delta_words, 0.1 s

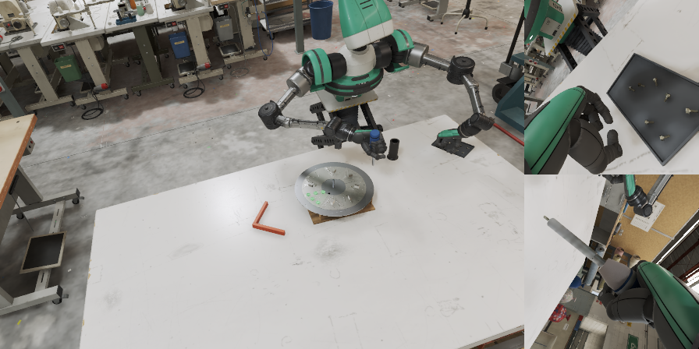R 334 876 1032, 31 28 -91, 95 -4 31, 0, tips 35 64 103, 20 37 69, 5 36 69, -9 31 65, -21 30 63. L 663 1051 1239, -17 98 -12, 48 -2 -88, 3, tips 17 -34 106, 18 -60 108, 6 -43 74, -10 -41 64, -22 -40 59. Base. Camera 1064, -8 66 75, 99 13 0

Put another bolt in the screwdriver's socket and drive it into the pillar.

R left 52 up 17 tipnear 8 cw 4 tipleft 4t499502499i500507489m499508489r499509488l500509485 L right 21 away 5 tipaway 3 cw 13 tipright 5 close 1t500500500i500500500m500500501r500500501l500500500 B500500500
